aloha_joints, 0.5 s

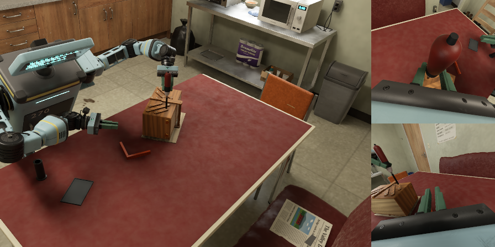R joints 120 14 -102 124 -6 -63 -82, 465 141 240, 68 73 -10, 73 -68 0, 11. L joints 90 101 -44 101 130 -67 -43, 456 491 310, 54 -51 -67, -69 -73 0, 33. Torso joints 357. Base. Camera 1482 -586 1174, -51 63 -59, 73 68 8
[1.573, 1.766, -0.772, 1.757, 2.270, -1.174, -0.748, 0.30, 2.096, 0.245, -1.783, 2.160, -0.097, -1.095, -1.430, 0.10, 0.357, 0.000, 0.000, 0.000]

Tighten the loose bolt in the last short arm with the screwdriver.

[1.569, 1.770, -0.785, 1.762, 2.273, -1.162, -0.758, 0.21, 2.097, 0.244, -1.782, 2.158, -0.096, -1.094, -1.430, 0.10, 0.357, 0.000, 0.000, 0.000]
